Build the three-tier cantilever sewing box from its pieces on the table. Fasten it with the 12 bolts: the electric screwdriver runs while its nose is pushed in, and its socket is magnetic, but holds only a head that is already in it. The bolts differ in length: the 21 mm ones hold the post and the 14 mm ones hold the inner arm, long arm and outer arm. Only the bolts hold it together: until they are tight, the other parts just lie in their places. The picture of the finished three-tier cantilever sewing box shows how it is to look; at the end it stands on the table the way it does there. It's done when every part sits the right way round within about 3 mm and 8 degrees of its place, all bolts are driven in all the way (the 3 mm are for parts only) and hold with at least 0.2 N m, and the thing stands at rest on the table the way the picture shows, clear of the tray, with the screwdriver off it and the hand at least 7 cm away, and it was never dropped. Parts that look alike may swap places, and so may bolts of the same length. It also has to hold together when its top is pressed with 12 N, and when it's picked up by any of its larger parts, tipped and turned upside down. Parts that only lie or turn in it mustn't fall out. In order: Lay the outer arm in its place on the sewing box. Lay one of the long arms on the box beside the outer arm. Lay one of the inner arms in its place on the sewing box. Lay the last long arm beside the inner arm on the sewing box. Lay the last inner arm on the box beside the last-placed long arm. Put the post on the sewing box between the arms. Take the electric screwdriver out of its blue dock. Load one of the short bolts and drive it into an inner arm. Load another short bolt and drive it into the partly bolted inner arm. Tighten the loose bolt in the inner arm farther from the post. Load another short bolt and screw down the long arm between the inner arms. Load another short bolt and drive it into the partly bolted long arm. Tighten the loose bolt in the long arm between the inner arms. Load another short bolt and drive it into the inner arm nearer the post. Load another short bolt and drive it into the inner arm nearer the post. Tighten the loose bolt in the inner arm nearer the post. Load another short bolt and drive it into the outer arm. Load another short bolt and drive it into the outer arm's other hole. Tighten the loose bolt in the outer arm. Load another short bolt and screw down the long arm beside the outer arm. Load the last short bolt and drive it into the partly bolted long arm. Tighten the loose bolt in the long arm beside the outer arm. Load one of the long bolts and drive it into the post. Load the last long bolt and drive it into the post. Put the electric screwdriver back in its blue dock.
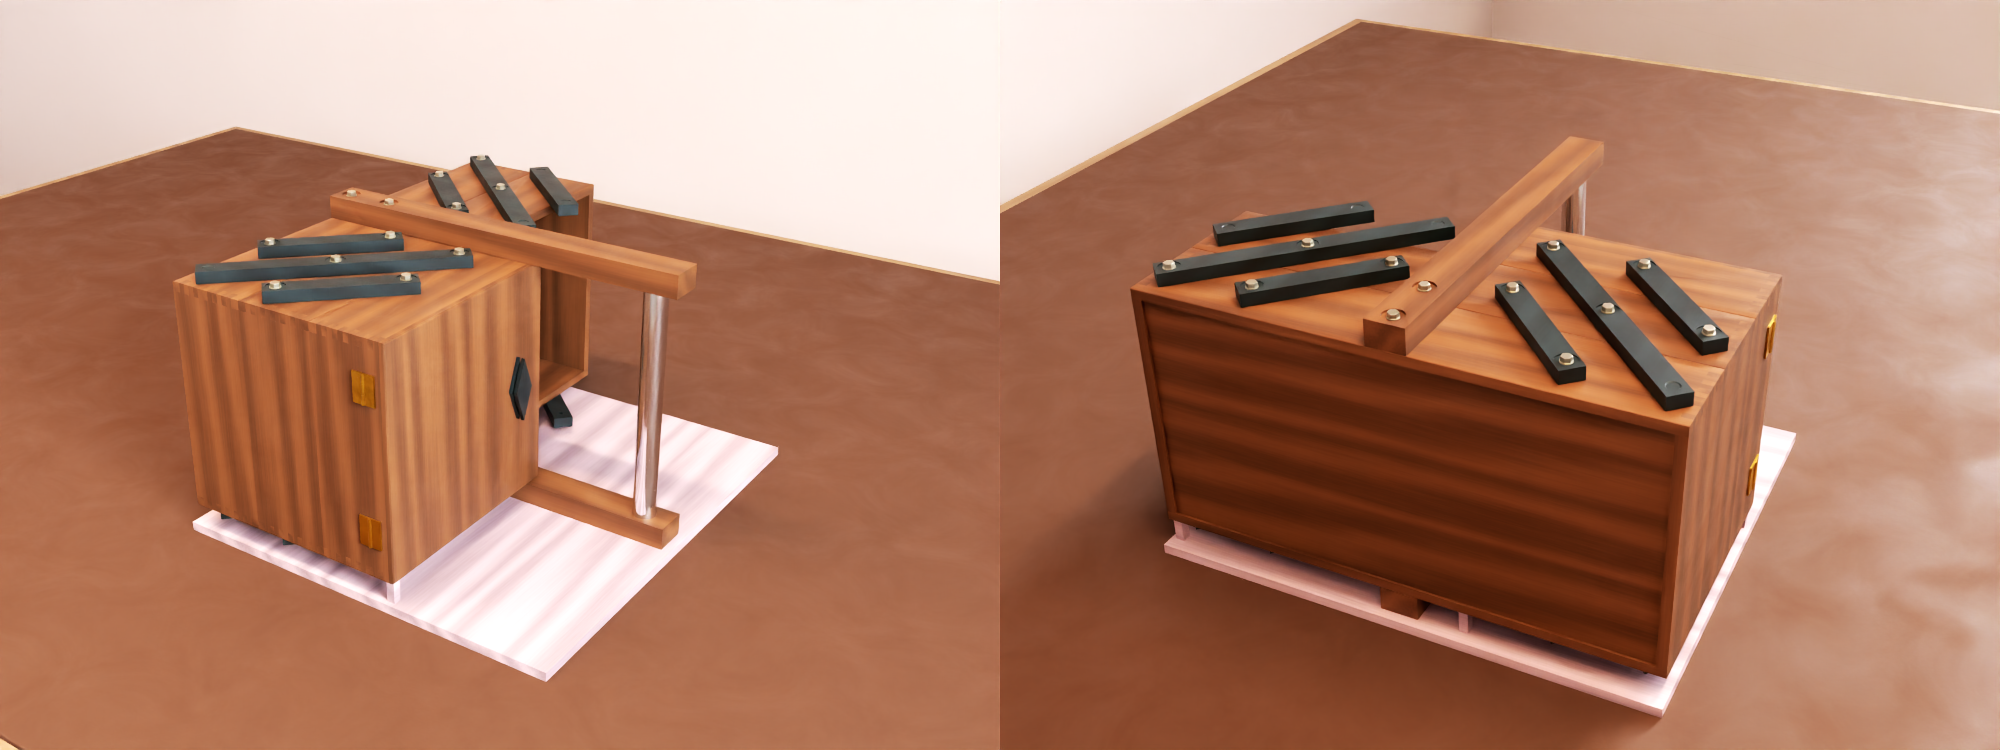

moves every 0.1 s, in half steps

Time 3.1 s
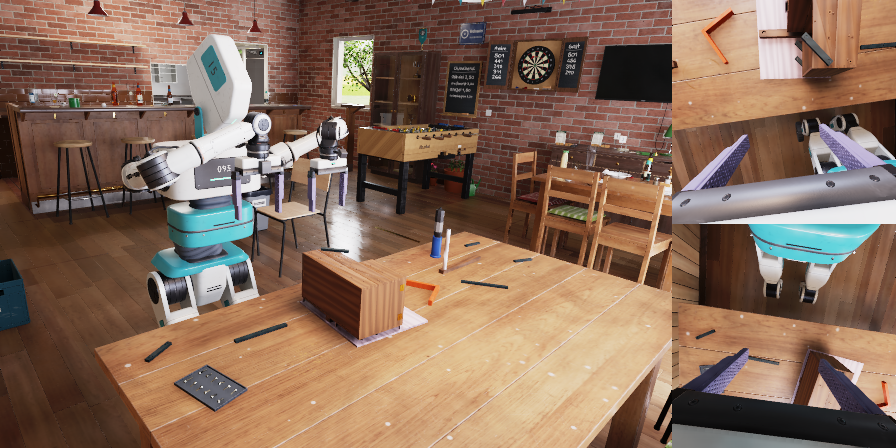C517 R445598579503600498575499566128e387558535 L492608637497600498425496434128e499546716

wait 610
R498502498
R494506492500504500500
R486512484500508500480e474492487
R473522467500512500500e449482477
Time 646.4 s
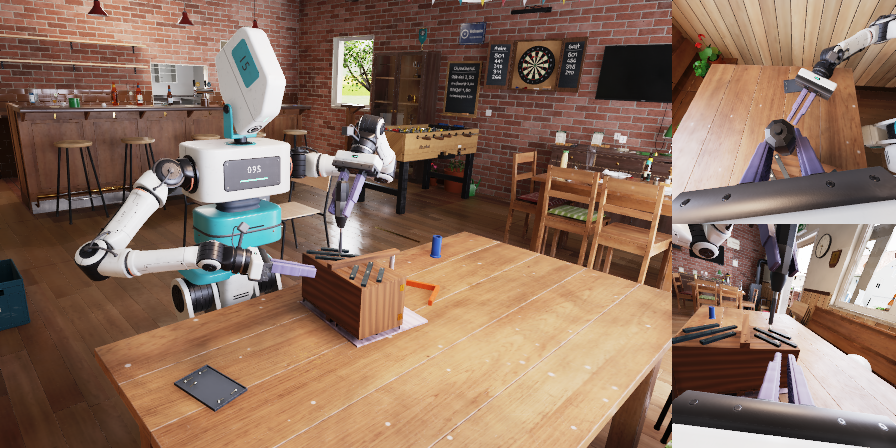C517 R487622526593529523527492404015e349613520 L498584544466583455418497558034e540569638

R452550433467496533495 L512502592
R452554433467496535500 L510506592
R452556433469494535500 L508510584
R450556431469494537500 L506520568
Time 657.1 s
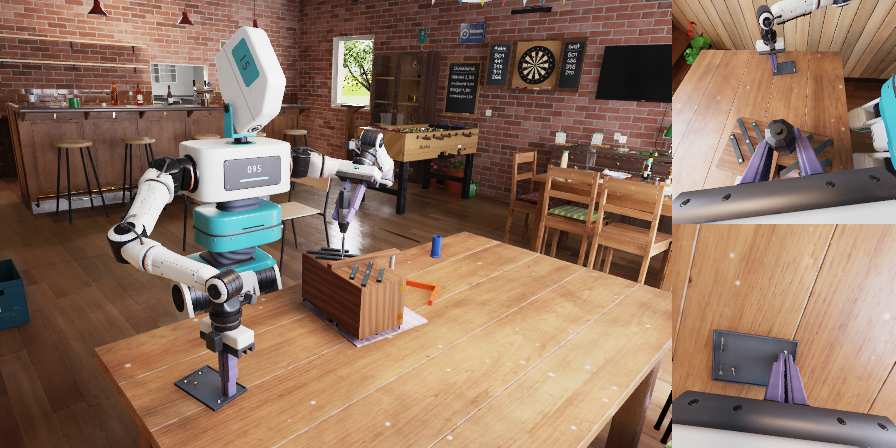C517 R444673469499600496579499439002e377596507 L500597571466583455418497558034e543580665

hold
R500502500
R500496500
R500486500 L500500500
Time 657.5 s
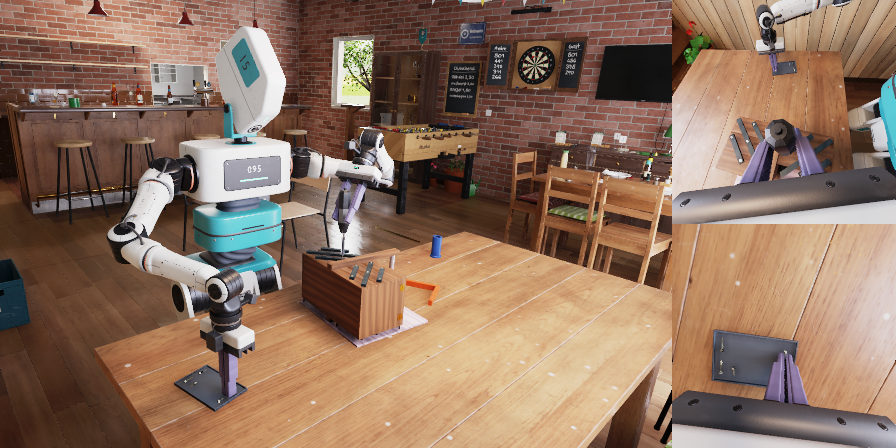C517 R444673469499600496580499439002e377596507 L500597571466583456418497558034e543580665

R504466502500500498500 L500504500
R508452508502502494500 L500506500
R517450520504506488500 L500506500
R527454535507510480500 L500506500
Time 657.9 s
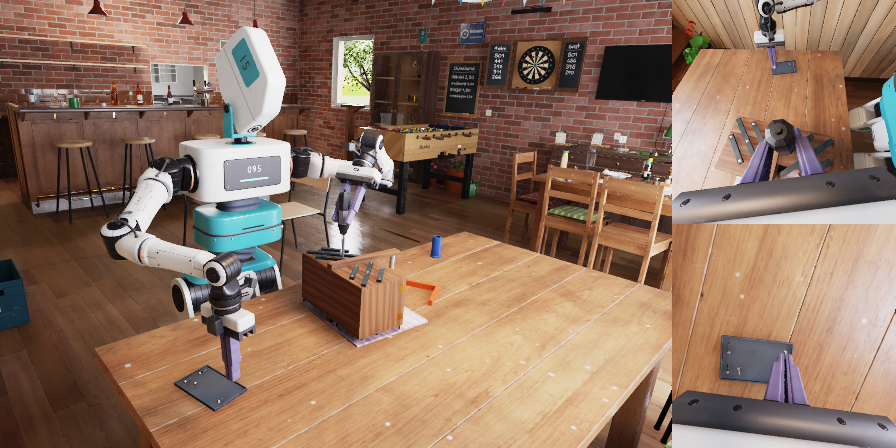C517 R447663473505600498577495437002e374594506 L500598571466583456418497558034e543580666

R537462545511512474500 L500508500
R543466549513512470500
R545468551513514468500 L500508500
R545466553513514468500
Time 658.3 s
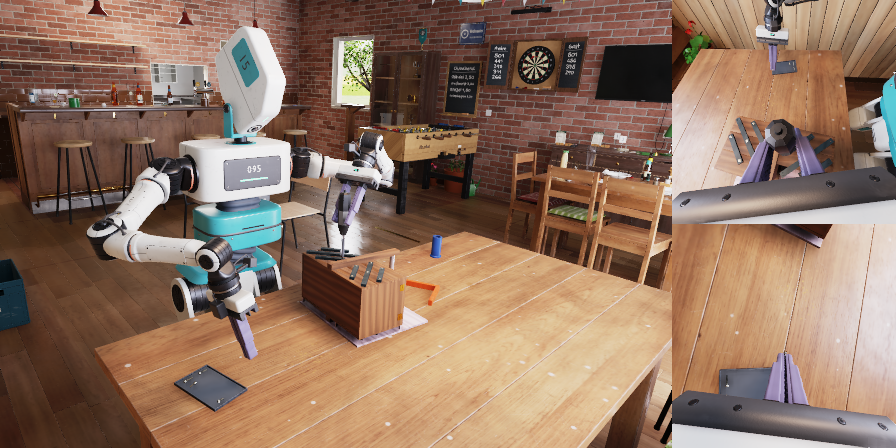C517 R456655483527596505568484428002e366595507 L500599571466583456418497558034e542580666

R545466553515514468500
R545466553517514470500
R545466553517512470500 L500508500
R545464553517512468500
